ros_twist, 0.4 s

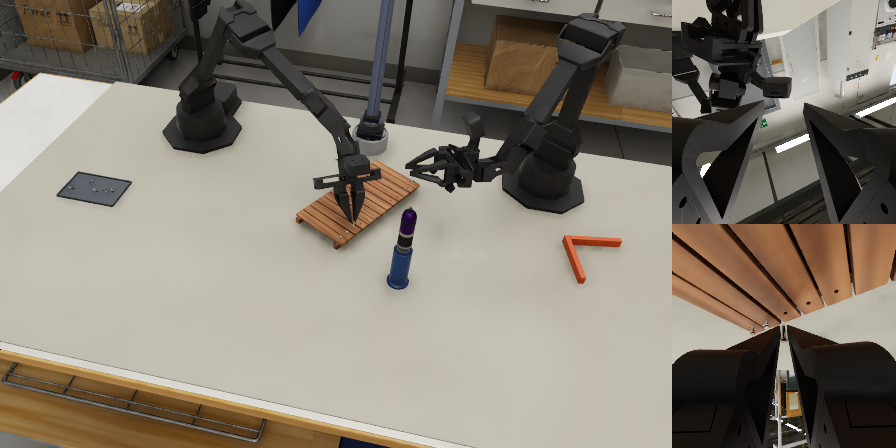R 363 19 53, 52 30 -80, -49 87 0, 6. L 333 134 196, 34 -94 1, 91 33 26, 36. Camera 1261 138 887, -72 -12 -69, -21 98 4

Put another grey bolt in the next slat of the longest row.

right_twist: {linear: {x: -0.007, y: 0.000, z: -0.014}, angular: {x: 0.01, y: 0.00, z: 0.00}}
right_gripper: {position: 0.002}
left_twist: {linear: {x: 0.000, y: 0.000, z: 0.000}, angular: {x: 0.00, y: 0.00, z: 0.00}}
left_gripper: {position: 0.036}
